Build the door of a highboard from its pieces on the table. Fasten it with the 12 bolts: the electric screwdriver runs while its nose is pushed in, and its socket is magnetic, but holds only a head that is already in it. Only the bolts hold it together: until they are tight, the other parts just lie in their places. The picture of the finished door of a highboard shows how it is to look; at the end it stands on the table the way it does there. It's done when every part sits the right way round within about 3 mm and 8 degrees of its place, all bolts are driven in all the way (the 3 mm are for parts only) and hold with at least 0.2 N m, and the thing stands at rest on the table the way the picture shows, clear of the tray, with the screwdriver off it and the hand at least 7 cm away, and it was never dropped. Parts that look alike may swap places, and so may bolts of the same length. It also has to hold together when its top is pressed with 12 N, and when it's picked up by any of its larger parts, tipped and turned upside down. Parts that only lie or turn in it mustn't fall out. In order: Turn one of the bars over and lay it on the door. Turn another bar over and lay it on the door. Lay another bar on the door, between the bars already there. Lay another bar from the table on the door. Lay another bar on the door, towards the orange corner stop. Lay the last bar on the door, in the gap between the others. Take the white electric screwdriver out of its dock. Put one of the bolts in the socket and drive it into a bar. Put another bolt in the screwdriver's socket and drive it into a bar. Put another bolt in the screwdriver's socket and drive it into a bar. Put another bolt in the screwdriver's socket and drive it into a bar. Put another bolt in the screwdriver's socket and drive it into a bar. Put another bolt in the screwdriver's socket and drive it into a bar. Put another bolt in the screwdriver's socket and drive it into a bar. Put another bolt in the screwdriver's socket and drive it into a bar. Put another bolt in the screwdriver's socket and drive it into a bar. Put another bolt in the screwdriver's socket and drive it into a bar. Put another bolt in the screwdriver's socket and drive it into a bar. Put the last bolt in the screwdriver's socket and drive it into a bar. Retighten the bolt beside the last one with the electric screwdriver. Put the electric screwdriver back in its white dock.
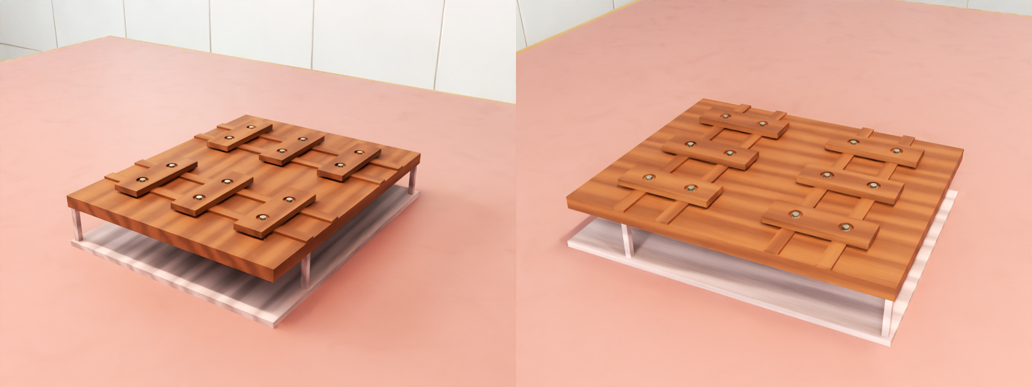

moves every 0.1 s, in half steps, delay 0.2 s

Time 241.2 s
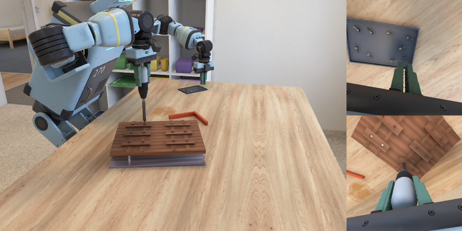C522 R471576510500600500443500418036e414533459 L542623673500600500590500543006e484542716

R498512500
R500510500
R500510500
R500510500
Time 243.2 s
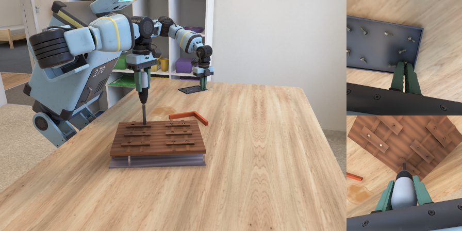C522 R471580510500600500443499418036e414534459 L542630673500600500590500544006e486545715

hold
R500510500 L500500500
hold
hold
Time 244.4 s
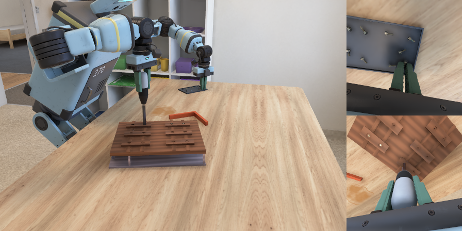C522 R471580510500600499443499418036e414535459 L542630673500600500590500544006e486545715

hold
hold
R500510500
hold
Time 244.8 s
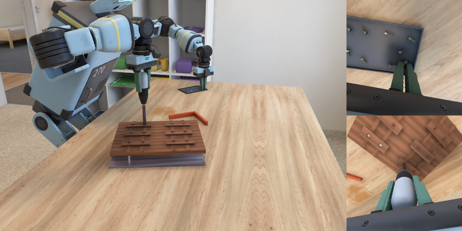C522 R471581510500600499443499418036e414535459 L542630673500600500590500544006e486545715

hold
hold
R500510500
hold
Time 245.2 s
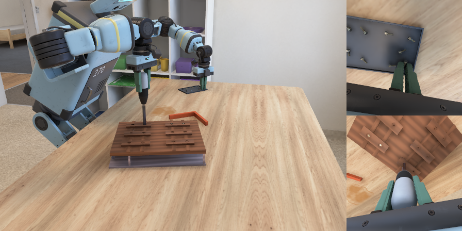C522 R471581510500600499443499418036e414535459 L542630673500600500590500544006e486545715

hold
hold
hold
L500502500
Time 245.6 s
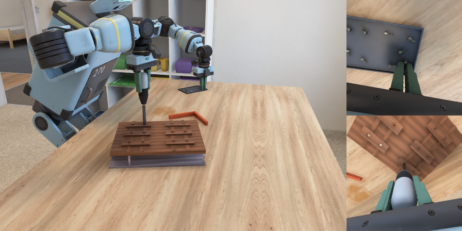C522 R471581510500600499443499418036e414535459 L542630673500600500590500544006e486545715

L500504500
L502504498
hold
hold
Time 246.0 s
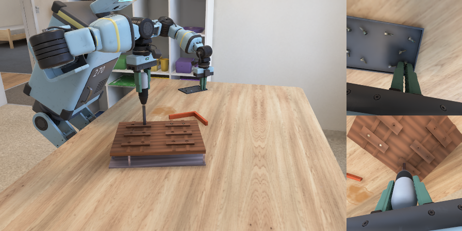C522 R471581510500600499443499418036e414535459 L542631673500600500590500544005e486545715

R500510500 L500502500500498500495
hold
L500502500500500500500
hold
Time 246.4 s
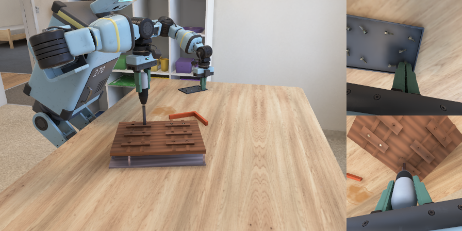C522 R471581510500600499443499418036e414535459 L542631672500600500589500545002e486545715

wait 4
L500502500500500500509
hold
hold
hold
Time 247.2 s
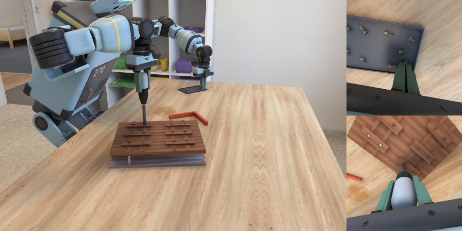C522 R471581510500600499443499418036e414535459 L542631672500600500590500545002e486545715

hold
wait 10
L502498500
R500504500 L502488498
R500496500 L502474496498504500500
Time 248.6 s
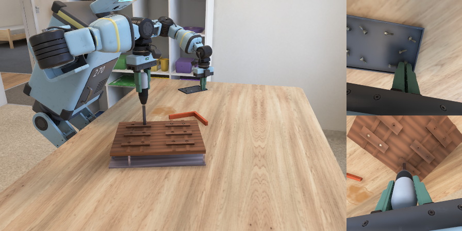C522 R471581510500600499443499418036e414535459 L542631673500600500590500545003e486545715

R500486500 L497464492494514503500
R502480504 L497460486490528503500
R510470519 L494460479484542504500
R520468536 L489464469478554502500
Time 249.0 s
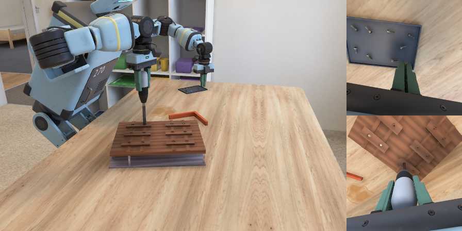C522 R471578511500600500443500418036e415534459 L542623671498600496594503534003e484544717

R536468555 L486468461474562501500
R546468572e573462541 L483472455474564497500
R553470581 L483474451471564495500
R553470581 L483478449469564493500
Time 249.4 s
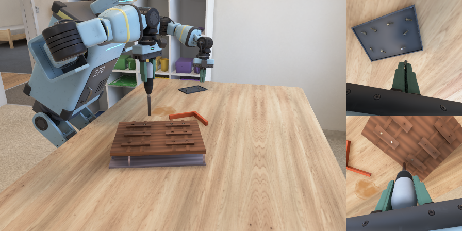C522 R478572522499600500443499418036e427528466 L539616662493598480599505489003e483544718

R551470581e571466561 L483482447469564489500
R553468583 L480484444468562485500
R553470583 L480486442466560483500
R553470581e556476575 L480488442466560481500
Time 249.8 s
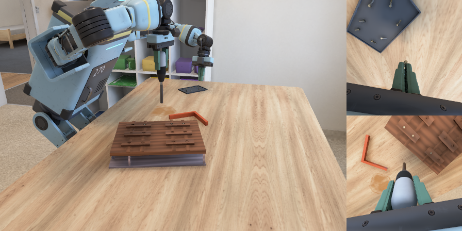C522 R490565540499600499443499418036e444520480 L535611650487592463582489444003e483546718

R552468579 L480488442466558477500
R551468581 L478490442463556476500
R551468581 L480488442463554472500e506512495
R550468579e535480589 L480488442461552470500
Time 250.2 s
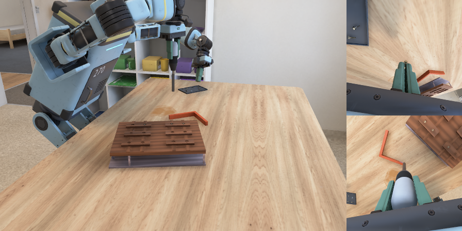C522 R501558558499600500443499418036e456516498 L530609637480582447547460421003e484550717

R546472572 L480486442461550468500
R539474562 L480484442460548466500
R527486544 L478490442460546464500
R517488526 L480486442460544460500
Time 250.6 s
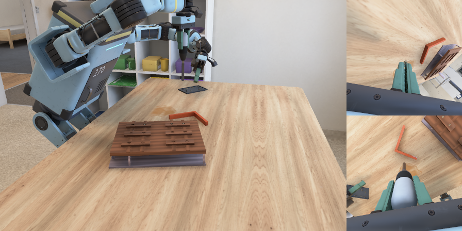C522 R511553575499600500443499418036e463513517 L526606624475570433503431428003e486553715

R509494509 L480486442458540458500
R502496502 L480486442458538458500
L480486444457536456500
L480484446457532454500
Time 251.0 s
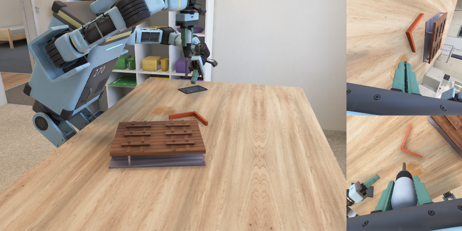C522 R513551578500600500443500418036e464513521 L522603611472555421460419458003e488560712

L480486446455530454500
L480486442455528452500
L482486442455524450500
L480484444455522448500
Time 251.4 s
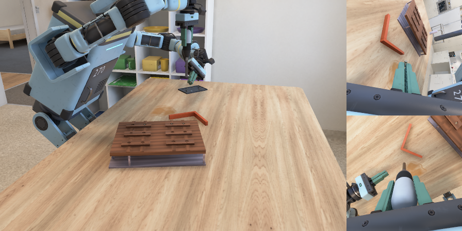C522 R513551578500600500443500418036e464513521 L518600598468538413427432497003e489570708

L480484446455518448500
L481484448455514450500
L483486449457510452500e497550468
L486490457463508457500
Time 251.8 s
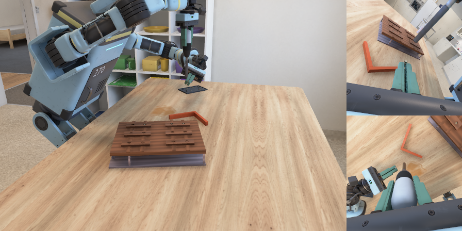C522 R513551578500600500443500418036e464513521 L513596586467519408409470527003e489582701

L489492469475504470500
L492496483484502482500
L497498492
L500500498498500498500
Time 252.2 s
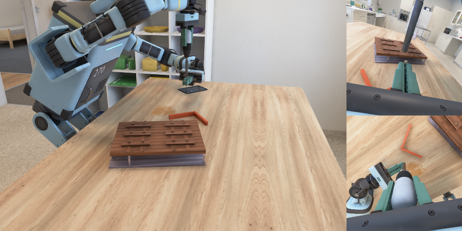C522 R513551578500600500443500418036e464513521 L511594579466508406406499534003e488589696

hold
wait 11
R498500500
R494504503
R490506505
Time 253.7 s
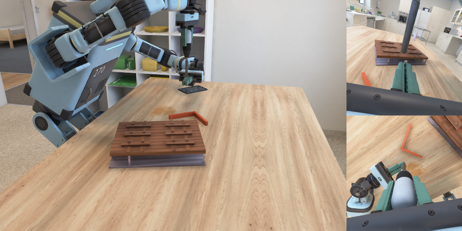C522 R513551578500600500443500418036e464513521 L511594579466507406406500534003e488590696

R491506507
R494508505
R498512502
R500512500
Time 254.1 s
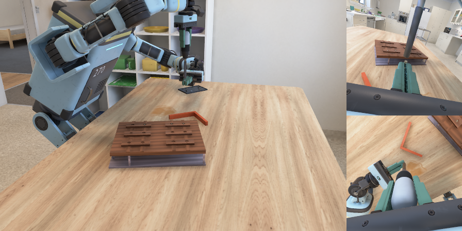C522 R511553579500600500443500418036e464513521 L511594579466507406406500534003e488590696

R498512500
R498512500 L498498500
R500514500
R500512500 L500494500498500500509
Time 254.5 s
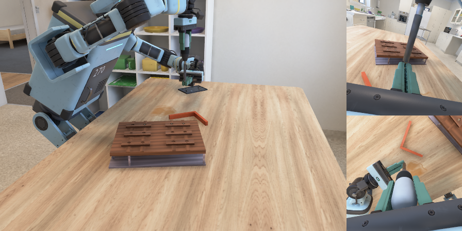C522 R511556579500600500443500418036e464514520 L511595579466508406406499534003e488590696

hold
hold
hold
hold
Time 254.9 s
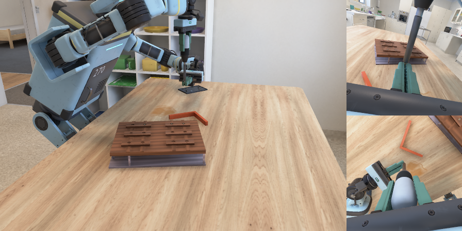C522 R511557579499600499443499418036e465515520 L511595579466508406406500534003e488590696

R500502500
hold
L500498498
R500504502 L500496500
